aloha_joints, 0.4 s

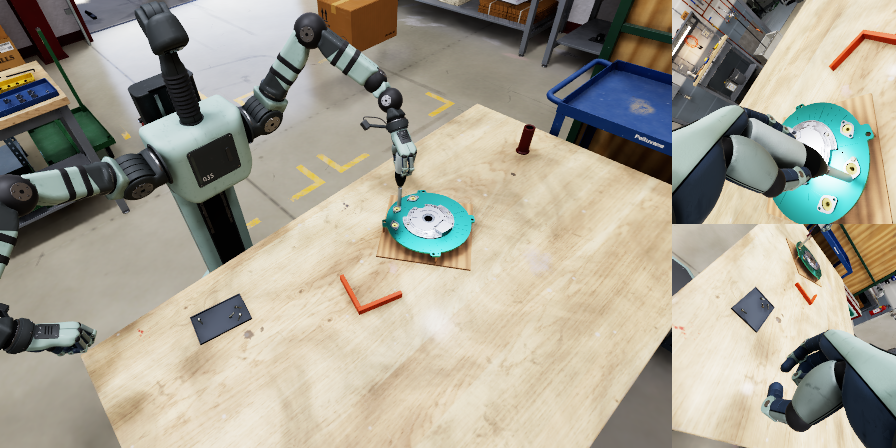R joints 155 51 -29 66 -42 -80 -81, 409 -511 195, 0 0 -100, 30 95 0, 7, tips 14 25 91, 15 54 92, 6 36 62, -8 34 55. L joints 162 27 -33 104 -25 -23 -42, 483 408 195, 3 -5 -100, -96 26 -4, 27, tips 13 -19 104, 20 -59 105, 5 -58 105, -8 -36 47. Torso joints 627. Base. Camera 1124 -329 983, -56 41 -72, 65 75 -7
[2.828, 0.463, -0.578, 1.817, -0.442, -0.402, -0.731, 0.33, 0.013, -0.019, 0.104, 0.020, -0.059, 0.105, 0.005, -0.058, 0.105, -0.008, -0.036, 0.047, 2.711, 0.897, -0.509, 1.159, -0.725, -1.403, -1.416, 0.09, 0.014, 0.025, 0.091, 0.015, 0.054, 0.092, 0.006, 0.036, 0.062, -0.008, 0.034, 0.055, 0.627, 0.000, 0.000, 0.000]

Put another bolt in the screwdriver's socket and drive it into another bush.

[2.821, 0.467, -0.578, 1.820, -0.443, -0.395, -0.735, 0.13, 0.015, -0.050, 0.093, 0.018, -0.043, 0.100, 0.005, -0.044, 0.099, -0.008, -0.036, 0.047, 2.710, 0.898, -0.506, 1.157, -0.724, -1.405, -1.416, 0.09, 0.014, 0.025, 0.091, 0.015, 0.055, 0.092, 0.006, 0.037, 0.062, -0.008, 0.034, 0.055, 0.627, 0.000, 0.000, 0.000]
